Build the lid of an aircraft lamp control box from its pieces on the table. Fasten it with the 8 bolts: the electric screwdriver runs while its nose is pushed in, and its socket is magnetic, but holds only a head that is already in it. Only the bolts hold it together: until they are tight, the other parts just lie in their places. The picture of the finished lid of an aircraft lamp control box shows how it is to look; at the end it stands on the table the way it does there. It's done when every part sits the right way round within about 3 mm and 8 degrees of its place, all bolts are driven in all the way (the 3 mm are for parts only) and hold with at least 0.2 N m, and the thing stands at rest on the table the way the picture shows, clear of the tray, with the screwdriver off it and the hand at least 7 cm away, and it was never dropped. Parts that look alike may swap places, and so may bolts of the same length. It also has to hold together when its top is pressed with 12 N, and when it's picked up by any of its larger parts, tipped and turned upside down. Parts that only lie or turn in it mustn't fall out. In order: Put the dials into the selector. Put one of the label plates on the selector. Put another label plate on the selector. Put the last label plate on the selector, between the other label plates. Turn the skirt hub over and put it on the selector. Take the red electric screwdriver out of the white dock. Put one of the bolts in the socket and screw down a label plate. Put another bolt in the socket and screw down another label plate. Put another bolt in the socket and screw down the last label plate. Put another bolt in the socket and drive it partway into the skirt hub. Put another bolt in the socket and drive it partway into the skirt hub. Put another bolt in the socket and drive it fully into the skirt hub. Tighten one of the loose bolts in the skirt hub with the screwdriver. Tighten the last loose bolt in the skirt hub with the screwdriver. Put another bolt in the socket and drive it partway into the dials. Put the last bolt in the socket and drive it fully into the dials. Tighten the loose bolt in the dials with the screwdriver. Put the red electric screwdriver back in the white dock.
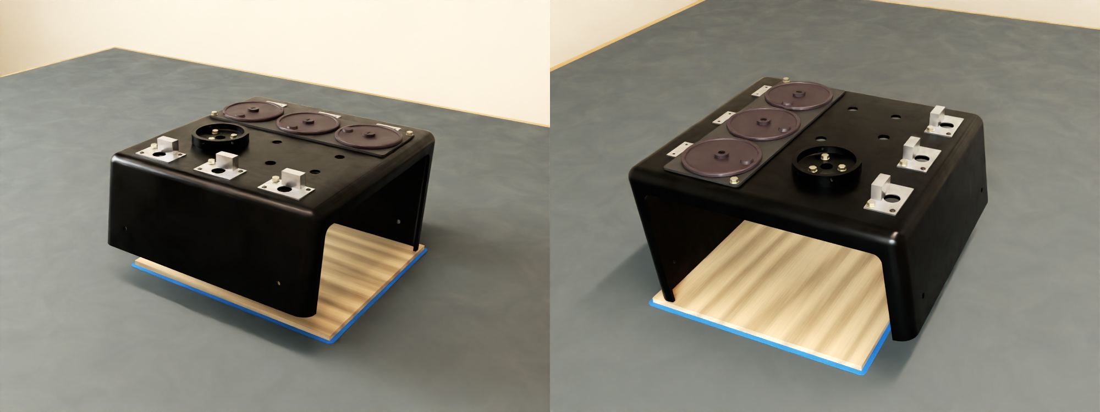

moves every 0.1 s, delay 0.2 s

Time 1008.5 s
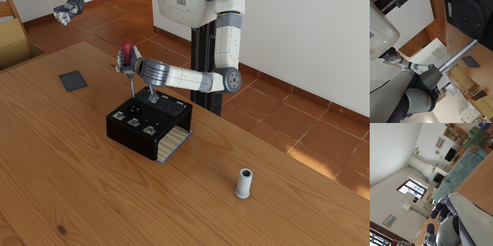C541 R376634581562483424422500437003t517534607i518560608m507543574r490540566l479539559e394593687 L435643494403509521478485404000t537435602i520465572m506467572r491472568l479472565e536666501

L500503500
L500504500
Ll500488480
Lr498484487
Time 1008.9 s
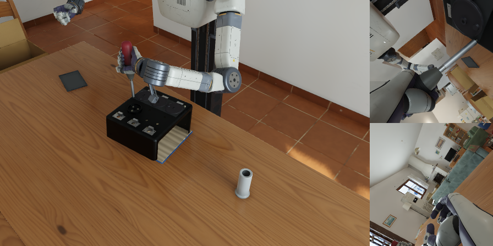C541 R376634581562483424422500437003t517534607i518560608m507543574r490540566l479539559e394593687 L435643494403510521478485404000t537435602i520465572m506467572r492472568l479472565e536666501

L500504500
Lm500488485
L500504500
Ll499488480
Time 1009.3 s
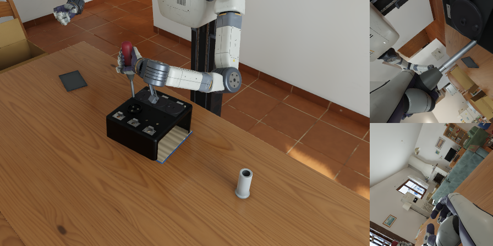C541 R376634581562483424422500437003t517534607i518560608m507543574r490540566l479539559e393593687 L435644494403510521478484404000t537435602i520465572m506467572r492472568l479472565e536666501

L500504499
hold
L500504500
L500504500
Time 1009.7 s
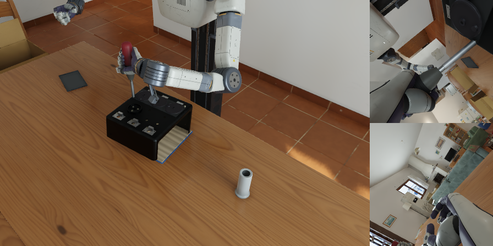C541 R376634581562483424422500437003t517534607i518560608m507543574r490540566l479539559e394593687 L435644494403510521478485404000t537435602i520465572m506467572r492472568l479472565e536666501

hold
L500505500
hold
L500504499l499488481
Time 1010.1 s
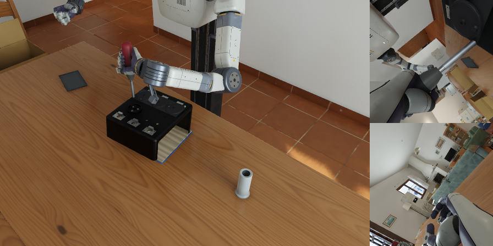C541 R376634581562483424422500437003t517534607i518560608m507543574r490540566l479539559e394593687 L435644494403510521478484404000t537435602i520465572m506467572r492472568l479472565e536666501

Lm499488485
L500504499
hold
L500505500
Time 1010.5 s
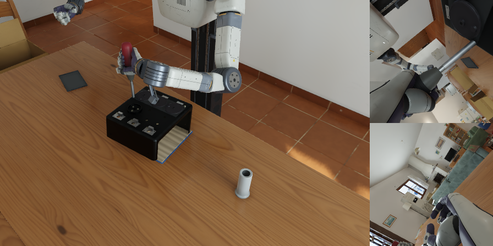C541 R376634581562483424422500437003t517534607i518560608m507543574r490540566l479539559e393593687 L434644494403510521478485404000t537435602i520465572m505467572r492472568l479472565e536666501

hold
Lm500488485
hold
hold
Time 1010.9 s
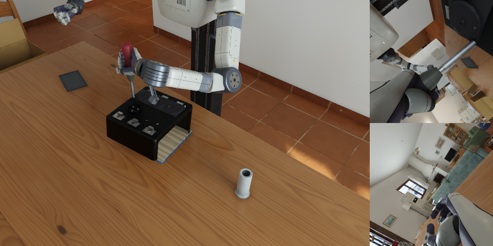C541 R376634581562483424422500437003t517534607i518560608m507543574r490540566l479539559e394593687 L435645494403510521478485404000t536435602i520465572m505467572r491472568l479472565e536666501

Lr497484487
Lm501488485
L500504499l498488481
L500505499
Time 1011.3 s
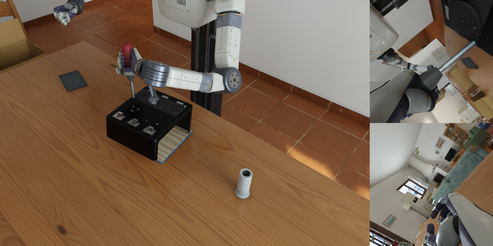C541 R376634581562483424422500437003t517534607i518560608m507543574r490540566l479539559e394593687 L434645494403510521478484404000t536435602i519465572m505467572r491472568l479472565e536666501

Lt497494496
Lr498484487
Li502493480l499488481
Lr499484488
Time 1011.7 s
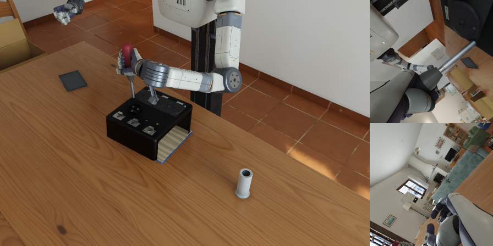C541 R376634581562483424422500437003t517534607i518560608m507543574r490540566l479539559e394593687 L435645494403510521478485404000t536435602i519465572m506467572r491472568l478472565e536666501

hold
hold
hold
Lt498494497
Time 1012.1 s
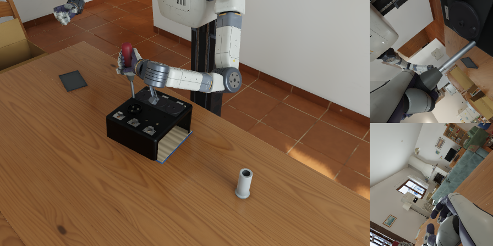C541 R376634581562483424422500437003t517534607i518560608m507543574r490540566l479539559e394593687 L434645494403510521478485404000t536435601i520465572m506467572r491472568l479472565e536666501

hold
hold
hold
Ll500488480e483512518
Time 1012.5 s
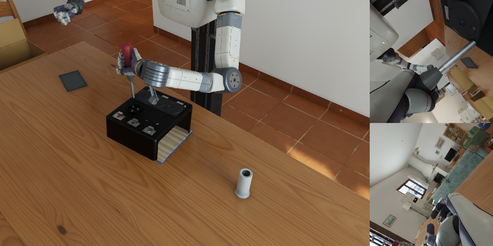C541 R376634581562483424422500437003t517534607i518560608m507543574r490540566l479539559e394593687 L434645494403510521478485404000t537435602i520465572m506467572r491472568l479472565e536666501

Lm500488485
hold
L500502499
L500498499r498484487
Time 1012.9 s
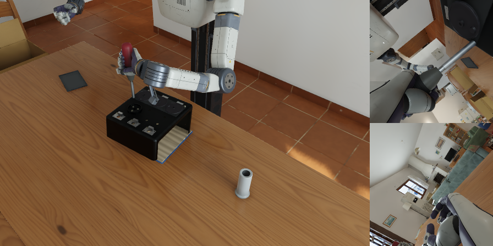C541 R375634581562483424422500437003t517534607i518560608m507543574r490540566l479539559e394593687 L434645494403510521478485404000t537435602i520465572m506467572r491472568l479472565e532669505

L500496499
L500496499
L500496500
L500494500
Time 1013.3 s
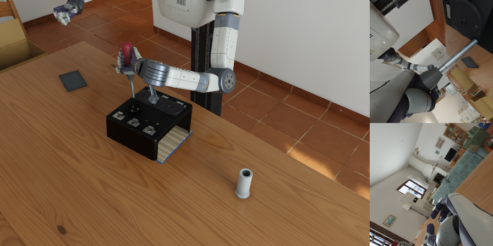C541 R375634581562483424422500437003t517534607i518560608m507543574r490540566l479539559e394593687 L434644494403510521478485404000t537435602i520465572m506467572r491472568l479472565e531668505

L500492500t497494496
L500492500i502493481l499488481
L500496501
hold
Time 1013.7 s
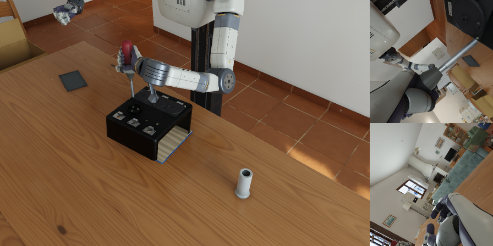C541 R376634580562483424422500437003t517534607i518560608m507543574r490540566l479539559e394593687 L435642494403508521478485404000t537435602i520465572m506467572r491472568l479472565e531668505

hold
L500499500
hold
hold
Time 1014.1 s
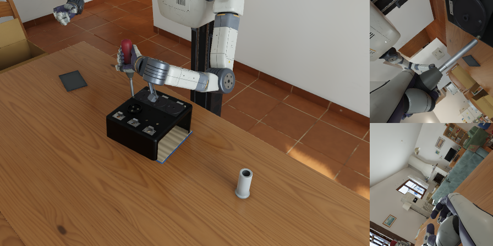C541 R375634580562483424422500437003t517534607i518560608m507543574r490540566l479539559e393593687 L434641494403508521478484404000t537435601i520465572m506467572r491472568l479471565e531668504

Lm499489485
Ll498488481
hold
hold
hold
hold
hold
Lt497494497m500488485l499488480
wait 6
Lm501488485
hold
hold
Ll499488480
hold
hold
hold
hold
Lm500489485
hold
hold
hold
hold
Lm499488485
hold
Lr497484488l500488480
hold
hold
Ll499488480
Lt498494497r498484487
Lm500489485
hold
hold
hold
Lt497494496
L502498500m501488485
L506496499r499484487
L514494496
L523493493i501493480
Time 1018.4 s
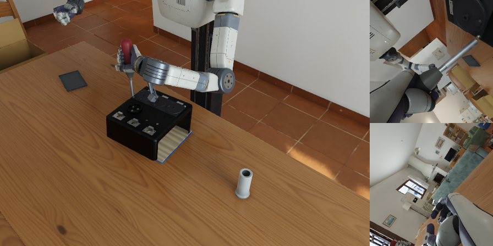C541 R375634580562483424422500437003t517534607i518560608m507543574r490540566l479539559e393593687 L435641494403508521477484404000t537435602i520465572m505467572r491472568l479472565e531668504

L534492490
L543493488
L548494487
L549496485
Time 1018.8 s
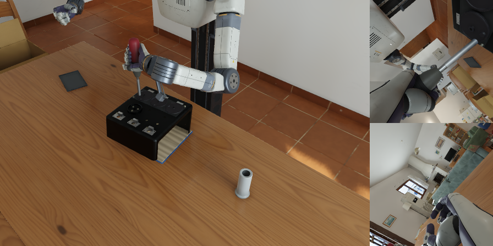C541 R375634580562483424422500437003t517534607i518560608m507543574r490540566l479539559e393593687 L443639491403509521478485404000t537435602i519465572m506467572r492472568l479472565e537668503

L549496485m500489485
L548496485
L545497486
L541499488
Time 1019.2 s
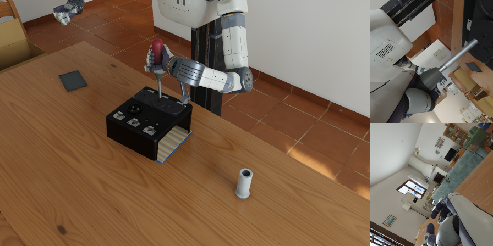C541 R375634580562483424422500437003t517534607i518560608m507543574r490540566l479539559e394593687 L463637485403509521478484404000t537435602i519465572m506467572r492472568l479472565e550667503

L532502491r498484487
L522505493
L512507496m499488485e512497502
L505508498l498488481e512496501
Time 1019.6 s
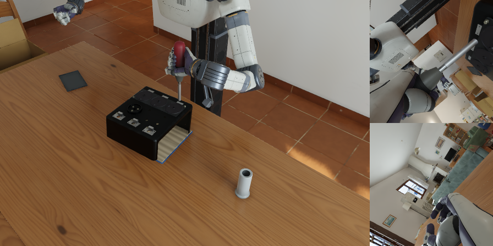C541 R376634580562483424422500437003t517534607i518560608m507543574r490540566l479539559e394593687 L480637480403508521478484404000t537435602i519465572m506467572r492472568l479472565e560665504

L501506500e511495499
L500504501i502493481r497484488e510495498
hold
hold
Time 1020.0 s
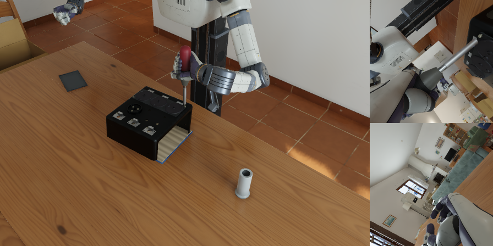C541 R375634580562483424422500437003t517534607i518560608m507543574r490540566l479539559e393593687 L483640479403508521478484404000t537435602i519465572m505467572r492472568l479472565e564664505

L500499500
Lr498484487l499488480
hold
Lm500489485
hold
hold
hold
hold
Lm501489485r499484487
hold
Ll499488480
hold
hold
Lr498484487
hold
Lm500489485
hold
hold
Lt497494497l500488480
hold
Lm499489485
Ll499488480
Lr497484487
hold
hold
hold
hold
Lr498484487
hold
Lm500489485
Ll499488480
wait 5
Lt497494496m501489485r499484487
hold
hold
L501501501
L501502501
L501502501
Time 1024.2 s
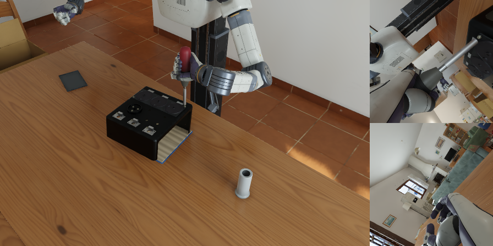C541 R375634580562483424422500437003t517534607i518560608m507543574r490540566l479539559e393593687 L483640479403508521478485404000t536435602i520465572m506467572r492472568l479471565e566664504

L500502501l498488480
L500502501m500489485r498484487
L500502501
hold
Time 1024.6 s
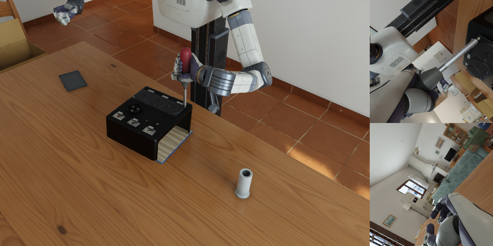C541 R375634580562483424422500437003t517534607i518560608m507543574r490540566l479539559e393593687 L483641480403508521478484404000t536435601i520465572m506467572r492472568l479472565e566664505

L500501500l499488480
L500502500
L500502500m499489485
L500499500r497484487
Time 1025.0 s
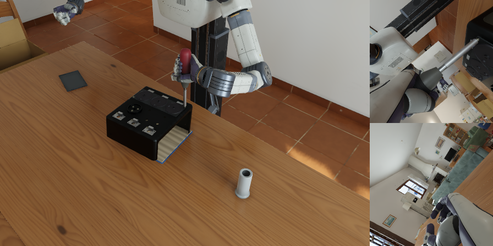C541 R375634580562483424422500437003t517534607i518560608m507543574r490540566l479539559e393593687 L483642480403508521478485404000t536435601i520465572m506467572r492472568l479472565e566664505

L500499500
hold
hold
Lt498495497
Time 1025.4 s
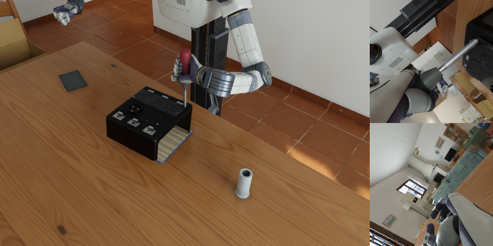C541 R375634580562483424422500437003t517534607i518560608m507543574r490540566l479539559e393593687 L483642480403509521477484404000t536435601i520465572m505467572r491472568l479472565e566664505

hold
hold
hold
Lm500489485r498484487
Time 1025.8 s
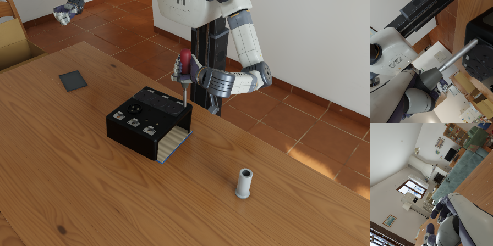C541 R375634580562483424422500437003t517534607i518560608m507543574r490540566l479539559e393593687 L483642480403509521478485404000t537435601i520465572m505467572r491472568l479472565e566664505

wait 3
Lr499484488
Lt497494497
hold
L500500500m501489485
Lr498484487
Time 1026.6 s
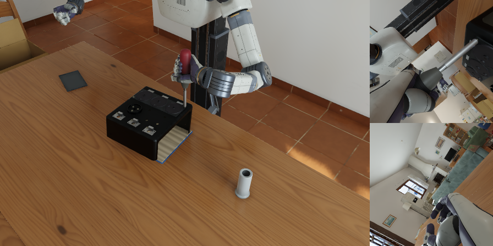C541 R375634580562483424422500437003t517534607i518560608m507543574r490540566l479539559e393593687 L483642480403508521478485404000t537435602i520465572m505467572r492472568l479472565e566664505

L501501501
hold
L501500501500500499500
L500499502
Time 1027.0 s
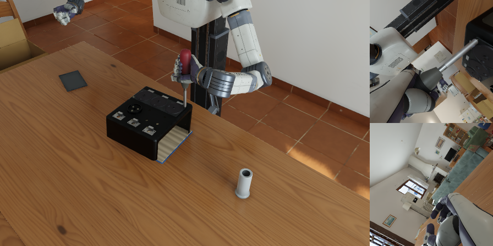C541 R375634580562483424422500437003t517534607i518560608m507543574r490540566l479539559e393593687 L483643480403509521478484404000t537435602i520465572m506467572r492472568l479472565e566664505

Lm500489485
L499499501l500488480
hold
L499500500
